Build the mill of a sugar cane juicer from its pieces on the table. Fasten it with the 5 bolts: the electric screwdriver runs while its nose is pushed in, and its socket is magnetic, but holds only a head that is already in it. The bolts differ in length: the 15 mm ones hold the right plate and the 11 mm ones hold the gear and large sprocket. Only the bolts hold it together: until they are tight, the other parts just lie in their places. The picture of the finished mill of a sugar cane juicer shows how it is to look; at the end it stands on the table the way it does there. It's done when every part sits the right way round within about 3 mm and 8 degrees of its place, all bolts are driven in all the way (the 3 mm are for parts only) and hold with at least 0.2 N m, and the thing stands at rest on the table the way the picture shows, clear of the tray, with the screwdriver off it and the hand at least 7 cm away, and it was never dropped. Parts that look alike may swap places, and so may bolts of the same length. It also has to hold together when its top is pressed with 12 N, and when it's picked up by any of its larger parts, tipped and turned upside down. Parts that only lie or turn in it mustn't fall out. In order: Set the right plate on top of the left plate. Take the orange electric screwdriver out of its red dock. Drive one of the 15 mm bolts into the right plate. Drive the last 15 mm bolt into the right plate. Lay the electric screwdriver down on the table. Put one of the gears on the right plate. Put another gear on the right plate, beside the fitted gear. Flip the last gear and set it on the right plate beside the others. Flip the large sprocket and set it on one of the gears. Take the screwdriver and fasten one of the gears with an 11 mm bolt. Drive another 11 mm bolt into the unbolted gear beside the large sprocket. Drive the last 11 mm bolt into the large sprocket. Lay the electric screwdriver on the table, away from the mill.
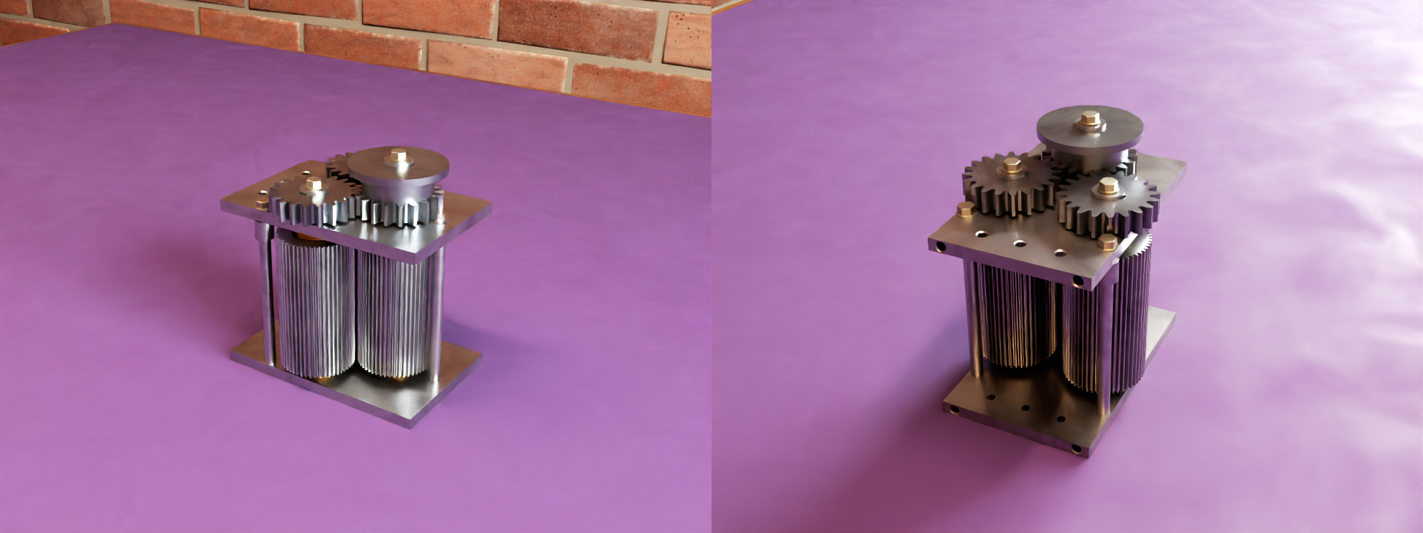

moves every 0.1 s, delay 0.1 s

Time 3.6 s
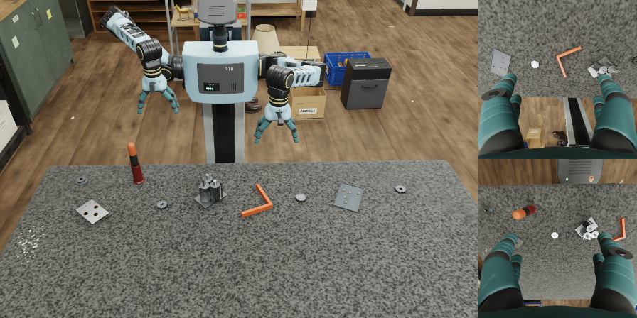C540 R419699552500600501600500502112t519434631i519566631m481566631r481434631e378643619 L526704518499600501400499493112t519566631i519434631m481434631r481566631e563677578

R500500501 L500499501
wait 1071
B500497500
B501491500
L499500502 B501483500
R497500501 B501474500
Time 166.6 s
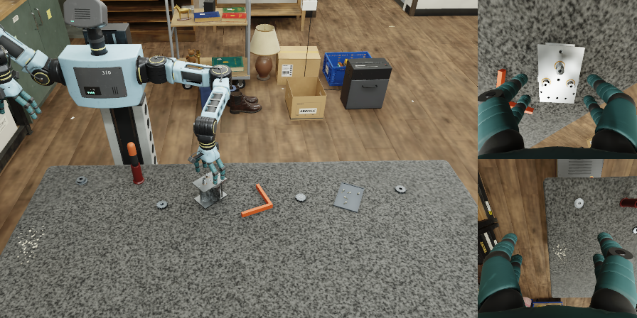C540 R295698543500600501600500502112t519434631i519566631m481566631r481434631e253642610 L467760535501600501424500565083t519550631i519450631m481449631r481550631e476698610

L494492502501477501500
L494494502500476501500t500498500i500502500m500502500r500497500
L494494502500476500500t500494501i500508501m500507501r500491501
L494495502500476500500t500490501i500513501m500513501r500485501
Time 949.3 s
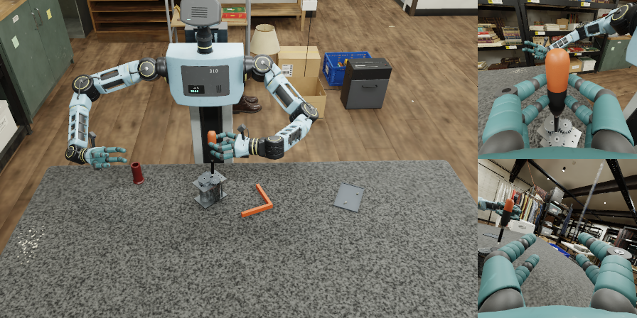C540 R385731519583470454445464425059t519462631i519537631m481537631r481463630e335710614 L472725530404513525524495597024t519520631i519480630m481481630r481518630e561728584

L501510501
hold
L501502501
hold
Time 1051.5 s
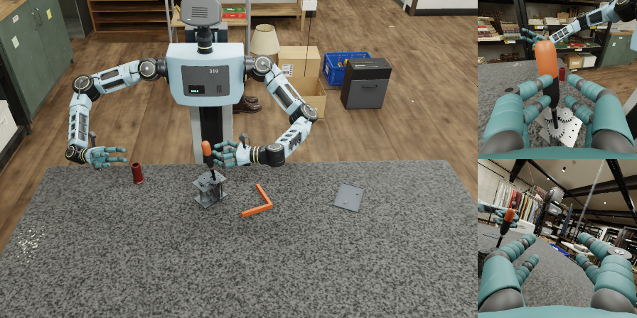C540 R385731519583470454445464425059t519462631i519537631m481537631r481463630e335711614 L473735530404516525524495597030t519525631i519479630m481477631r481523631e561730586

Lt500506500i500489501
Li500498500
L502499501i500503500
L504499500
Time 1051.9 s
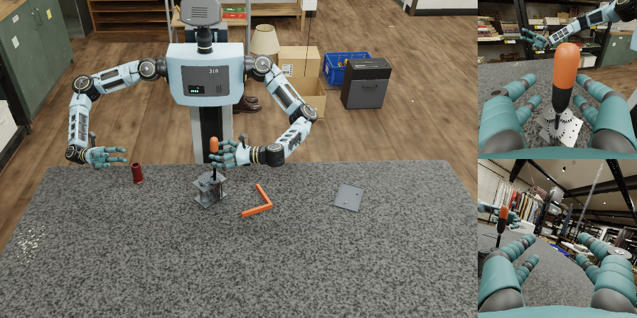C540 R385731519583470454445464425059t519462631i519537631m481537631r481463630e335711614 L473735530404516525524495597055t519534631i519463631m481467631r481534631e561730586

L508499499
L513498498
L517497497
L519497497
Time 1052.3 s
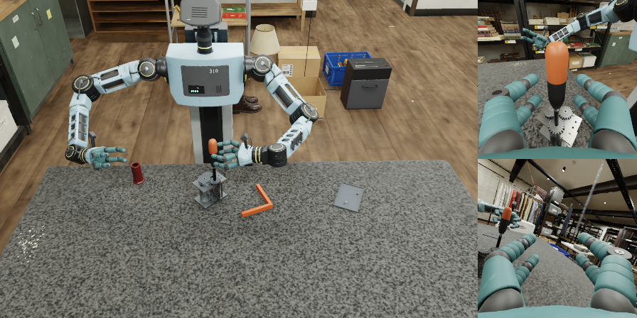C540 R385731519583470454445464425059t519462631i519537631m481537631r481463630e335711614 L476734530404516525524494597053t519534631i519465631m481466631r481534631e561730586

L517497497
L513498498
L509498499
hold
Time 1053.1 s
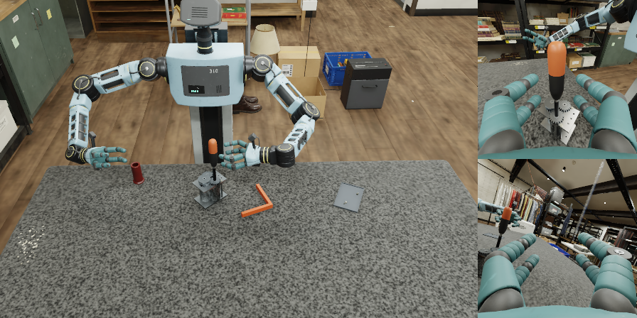C540 R385731519583470454445464425059t519462631i519537631m481537631r481463630e335711614 L482733528404516525524494597053t519534631i519465631m481466631r481534631e563729587

hold
hold
hold
hold
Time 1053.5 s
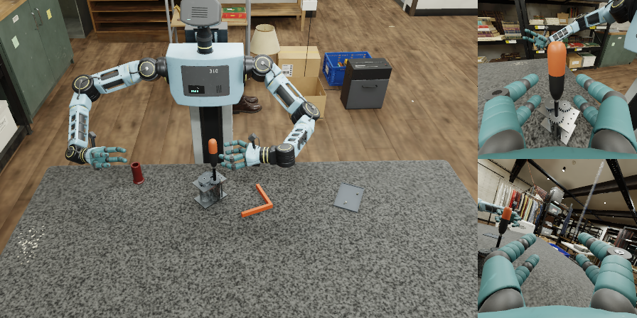C540 R385731519583470454445464425059t519462631i519537631m481537631r481463630e335711614 L482733528404516525524494597053t519534631i519465631m481466631r481534631e563729587

hold
hold
hold
hold
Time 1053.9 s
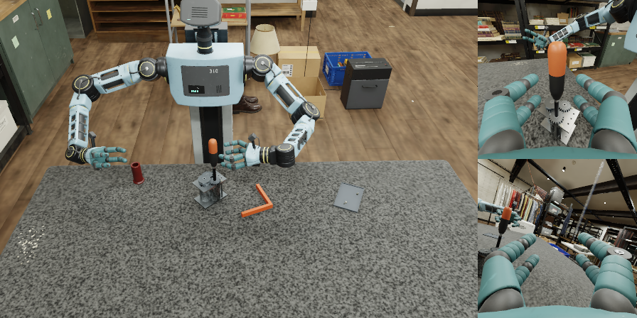C540 R385731519583470454445464425059t519462631i519537631m481537631r481463630e335711614 L482733528404516525524494597053t519534631i519465631m481466631r481534631e563729587

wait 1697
L500499501
L499499501500500501500
L496500502500500502500
L492500503501500504500
L488500504501500506500
L485499504502500507500
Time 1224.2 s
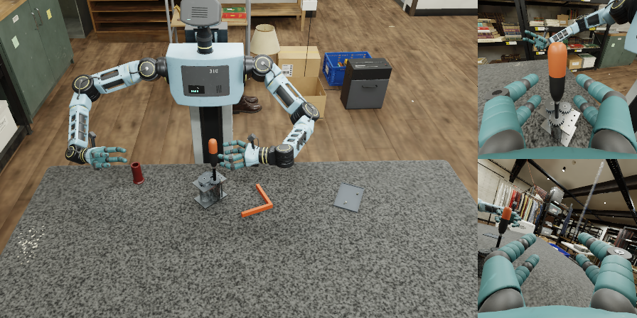C540 R385731519583470454445464425059t519462631i519537631m481537631r481463630e335711614 L480733528404514525524495597053t519534631i519465631m481466631r481534631e562729587

L485499505502500507500
L486500504502500507500
L489500504501500506500
L491500503501500505500
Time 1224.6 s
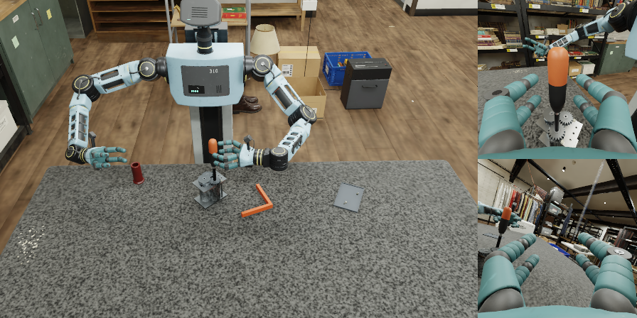C540 R385731519583470454445464425059t519462631i519537631m481537631r481463630e335711614 L475733530403506525525494597053t519534631i519465631m481466631r481534631e560733587

L493500503
L495500503500499502500
L497500503500500502500
hold
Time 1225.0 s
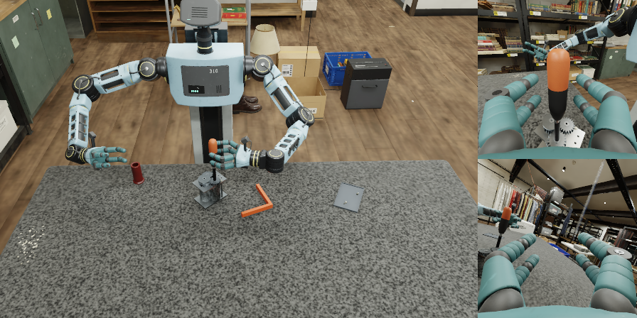C540 R385731519583470454445464425059t519462631i519537631m481537631r481463630e335711614 L472733530403501525525495597053t519534631i519465631m481466631r481534631e558735587

L500500502500500501500
hold
hold
hold
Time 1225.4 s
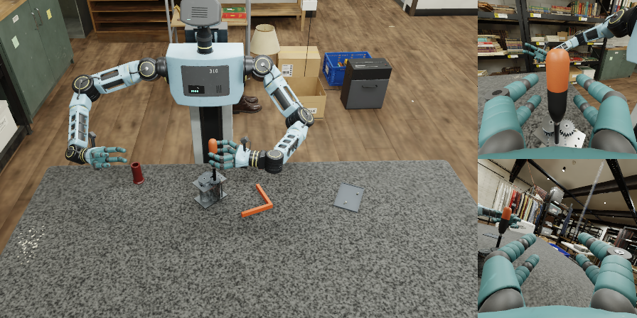C540 R385731519583470454445464425059t519462631i519537631m481537631r481463630e335711614 L471733530403500525525495597053t519534631i519465631m481466631r481534631e558735587

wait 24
Lt500495500i500505500m500505500r500495500
hold
Lt500495500i500505500m500505500r500495500
Lt500495500i500505500m500505500r500495500
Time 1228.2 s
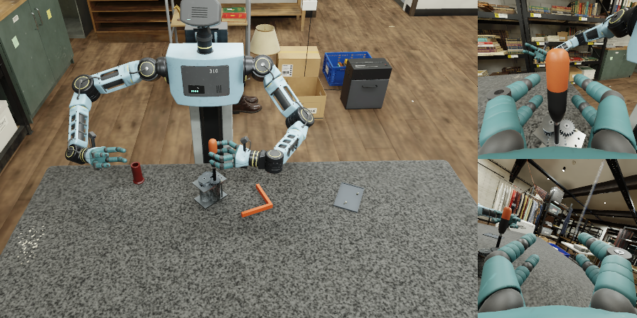C540 R385731519583470454445464425059t519462631i519537631m481537631r481463630e335711614 L471733531403500525525495597045t519530631i519469631m481470631r481530631e558735587

Lt500494500i500505500m500505500r500495500
Lt500494500i500505500m500505500r500495500
Lt500494500i500505500m500505500r500495500
Lt500494500i500505500m500505500r500495500
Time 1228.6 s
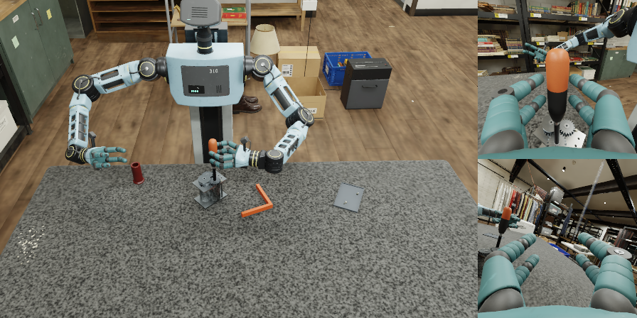C540 R385731519583470454445464425059t519462631i519537631m481537631r481463630e335711614 L471733531403500525525495597033t519524631i519474631m481475631r481525631e558735587

Lt500494500i500505500m500505500r500495500
Lt500499499i500500501m500499500r500495500
Lt500497499i500502500m500502500r500498500
Lt500487495i500518494m500518494r500484494
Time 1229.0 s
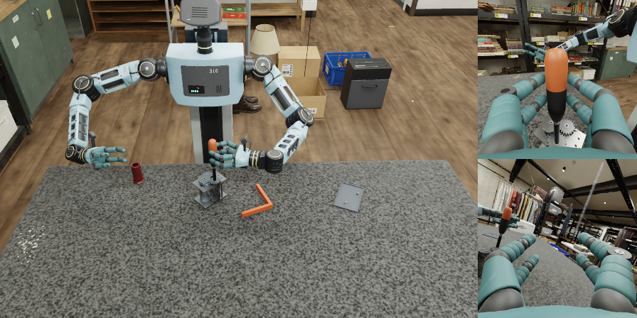C540 R385731519583470454445464425059t519462631i519537631m481537631r481463630e335711614 L471733531403500525525495597029t519521632i519475632m481476632r481521631e558735587

Lt500478491i500532485m500533485r500471486
Lt500474488i500539479m500539479r500464480
Li500537480
Lm500537480
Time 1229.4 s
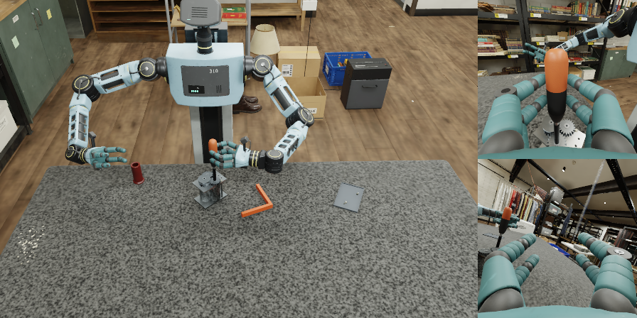C540 R385731519583470454445464425059t519462631i519537631m481537631r481463630e335711614 L471733531403500525525495597025t519519631i519478631m481479631r481519631e558735587

Li500536481
hold
hold
hold
hold
hold
hold
hold
hold
hold
hold
hold
hold
hold
hold
hold
Lr500465480
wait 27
Lt500475489
hold
hold
hold
hold
hold
hold
hold
hold
hold
hold
L501500501
L501501501
hold
L501502501
L501503500
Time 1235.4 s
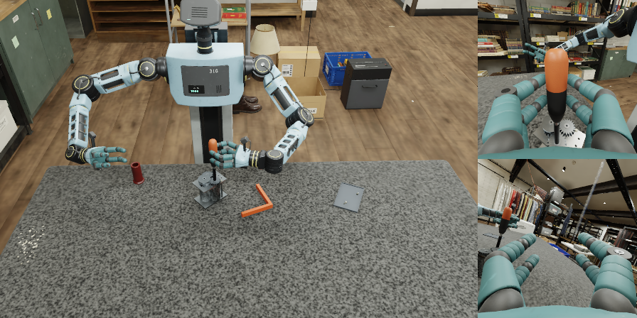C540 R385731519583470454445464425059t519462631i519537631m481537631r481463630e335711614 L471733531403500525525495597025t519519631i519478631m481479631r481519631e558735587

hold
L501503500
L501503501r500464479
hold
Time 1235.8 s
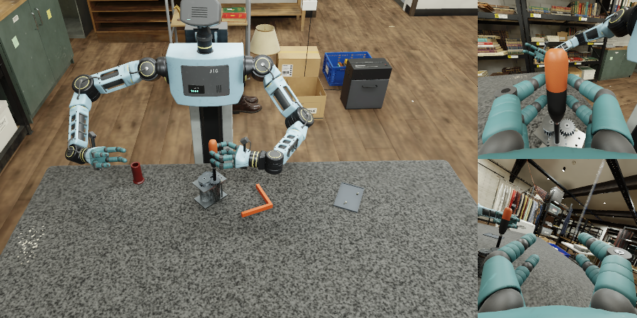C540 R385731519583470454445464425059t519462631i519537631m481537631r481463630e335711614 L471734530403500525525495597024t519519631i519479630m481479630r481520631e557735587

Li500534482m500534482
Li500533483
Lr500463478
Lt500474488
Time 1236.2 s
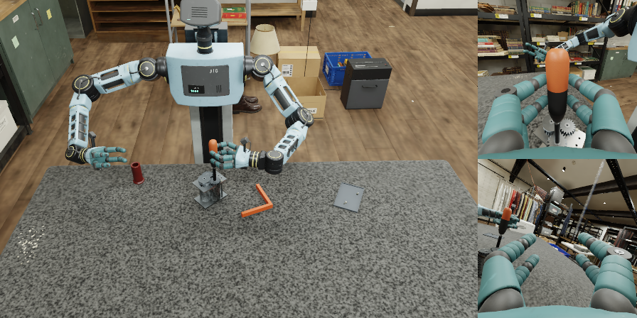C540 R385731519583470454445464425059t519462631i519537631m481537631r481463630e335711614 L471734530403500524524495597024t519520631i519480630m481480630r481520631e557736587

hold
hold
hold
Li500534482
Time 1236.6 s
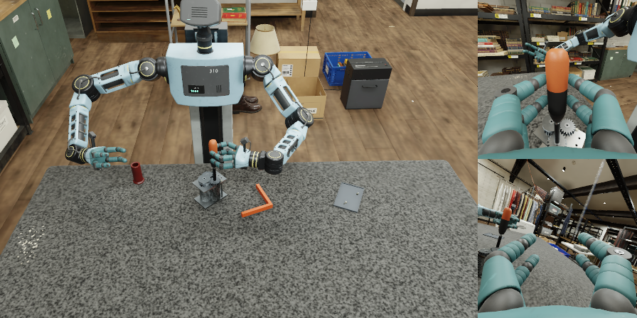C540 R385731519583470454445464425059t519462631i519537631m481537631r481463630e335711614 L471734530403500525525495597024t519520631i519479630m481480630r481520631e557736587

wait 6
Lr500463478
Li500534483
hold
hold
hold
hold
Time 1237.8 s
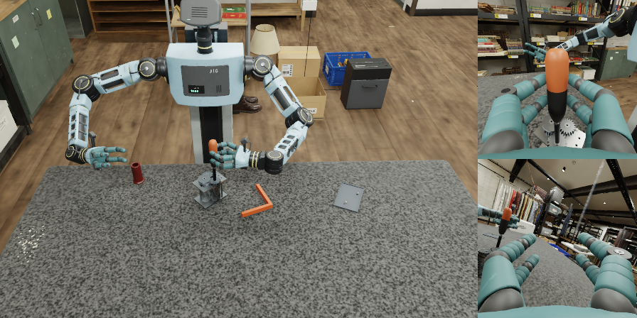C540 R385731519583470454445464425059t519462631i519537631m481537631r481463630e335711614 L471734530403500525525495597024t519520631i519479630m481479630r481520631e557736587

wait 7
Lr500463477
hold
hold
hold
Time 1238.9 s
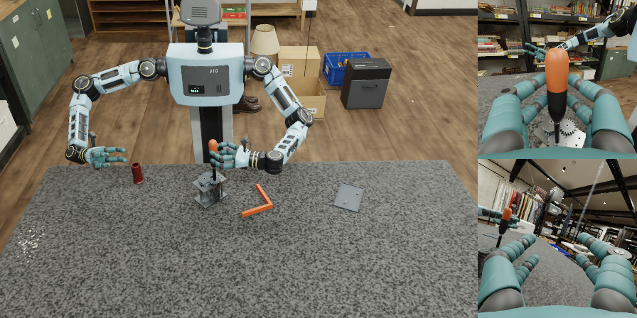C540 R385731519583470454445464425059t519462631i519537631m481537631r481463630e335711614 L471734530403500525525495597024t519519631i519479630m481479630r481520631e557736587

Li500535482
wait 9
L501500501
L501498501
L501494501
L502491501
L502485501e504493497
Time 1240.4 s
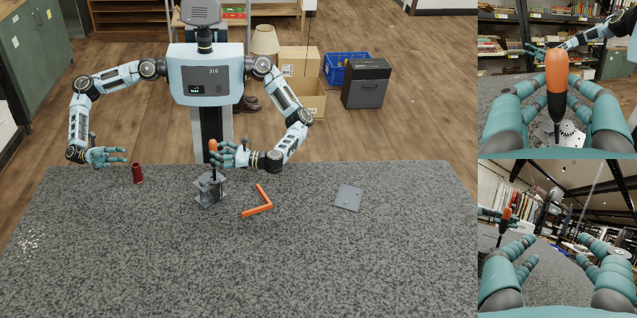C540 R385731519583470454445464425059t519462631i519537631m481537631r481463630e335711614 L471733530403500525525495597024t519519631i519479630m481479630r481520631e557735587

L502480503
L502481508
L503486512
L503492512
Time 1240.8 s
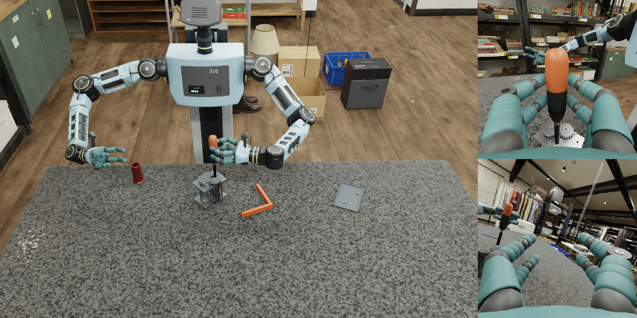C540 R385731519583470454445464425059t519462631i519537631m481537631r481463630e335711614 L472728531403501525525495597024t519519631i519479630m481479630r481520631e559733587

L503496509
L502498505
hold
hold
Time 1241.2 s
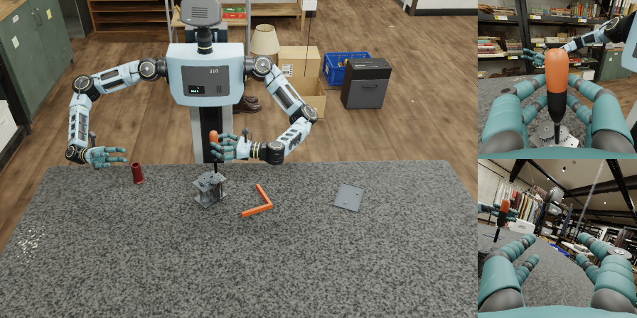C540 R385731519583470454445464425059t519462631i519537631m481537631r481463630e335711614 L472726534403500525525495597024t519519631i519479630m481479630r481520631e562733589

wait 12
Lm501535482
hold
hold
hold
hold
hold
hold
hold
hold
hold
Li501535482m501535482
Li501535482m501535482
Li501535482m501535482r501463477
Li501535482m501535482
Li501535482m501535482
Li501535482m501535482
Li501535482m501535482
Li501535482m501535482
Li501535482m501535482
Li501535482m501535482
Li501535482m501535482
Li501535482m501535482
Li501535482m501535482
Li501535482m501535482
Li501535482m501535482
Li501535482m501535482
Li501535482m501535482
Li501535482m501535482
Li501535482m501535482r501463476
Li501535482m501535482r501463476
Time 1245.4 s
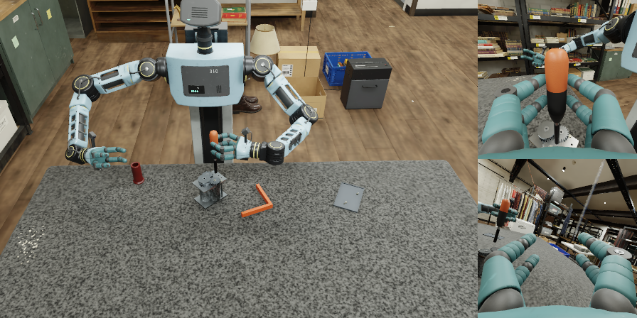C540 R385731519583470454445464425059t519462631i519537631m481537631r481463630e335711614 L472726534403500525525495597024t519519631i519479630m481479630r481519631e562733589

Li501535482m501535482
Li501535482r501463477
Li501535482m501536482r501463477
Li501535482m501536482r501463477
Lm501536482r501463477
Li501536482m501536481r501463477
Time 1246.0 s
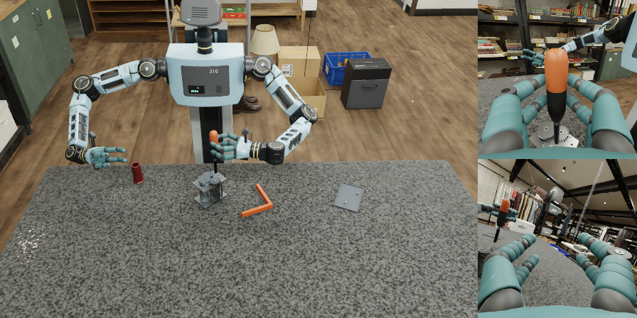C540 R385731519583470454445464425059t519462631i519537631m481537631r481463630e335711614 L472726534403500525525495597025t519519631i519478630m481479631r481519630e562733589

Li501536482m501536481
Li501536482m501536481
Li501536481m501536481
Li501536481m501536481
Li501536481m501536481
Li501536481m501536481
Li501536481m501536481
Li501536481m501536481
Lt500476489i501536481m501536481
Li501536481m501536481
Li501536481m501536481
Li501536481m501536481
Li501536481m501536481
Li501536481m501536481
Li501536481m501536481r501463477
Li501536481m501536481r501463477
Li501536481m501536481r501463477
Li501536481m501536481r501463477
Li501536481m501536481r501463477
Li501536481m501536481r501463477
Li501536481m501536481r501463477
Li501536481m501536481r501463477
Li501536481m501536481r501463477
Lt500476490i501536481m501536481r501463477
Li501536481m501536481r501463477
Li501536481m501536481r501463477
Li501536481m501536481r501463477
Li501536481m501536481r501463477
Li501536481m501536481r501463477
Li501536481m501536481r501463477
Li501536481m501536481r501463477
Li501536481m501536481r501463477
Li501536481m501536481r501463477
Li501536481m501536481r501463477
Li501536481m501536481r501463477
Li501536481m501536481r501463477
Li501536481m501536481r501463477
Li501536481m501536481r501463477
Li501536481m501536481r501463477
Li501536481m501536481r501463477
Li501536481m501536481r501463477
Li501536481m501536481r501463477
Li501536481m501536481r501463477
Li501536481m501536481r501463477
Li501536481m501536481r501463477
Li501536481m501536481r501463477
Li501536481m501536481r501463477
Li501536481m501536481r501463477
Li501536481m501536481r501463477
Li501536481m501536481r501463477
Li501536481m501536481r501463477
Li501536481m501536481r501463477
Li501536481m501536481r501464477
Li501536481m501536481r501464477
Lt500477490i501536481m501536481r501463477
Li501536481m501536481r501464477
Li501536481m501537481r501464477
Li501536481m501537481r501464477
Li501536481m501536481r501464477
Li501536481m501536481r501464477
Li501536481m501537481r501464477
Lm501537480r501464477
Lm501537480r501464477
Li501536480m501536480r501464477
Li501536480m501536480r501464477
Li501536480m501537480r501464477
Lm501537480r501464477
Lm501537480r501464477
Lm501536480r501464477
Lm501536480r501464477
Li501536480m501537480r501464477
Li501536480m501537480r501464477
Li501536480m501537480r501464477
Li501536480m501537480r501464477
Li501536480m501537480r501464477
Li501536480m501537480r501464477
Li501536480m501537480r501464477
Li501536480m501537480r501464477
Li501536480m501537480r501464477
Li501536480m501537480r501464477
Li501536480m501537480r501464477
Li501536480m501537480r501464477
Li501536480m501537480r501464477
Li501536480m501537480r501464477
Li501536480m501537480r501464477
Li501536480m501537480r501464477
Li501536480m501537480r501464477
Li501536480m501537480r501464477
Li501536480m501537480r501464477
Li501536480m501537480r501464477
Li501536480m501537480r501464477
Li501536480m501537480r501464477
Li501536480m501537480r501464477
Lt499477491i501536480m501537480r501464477
Li501536480m501537480r501464477
Li501536480m501537480r501464477
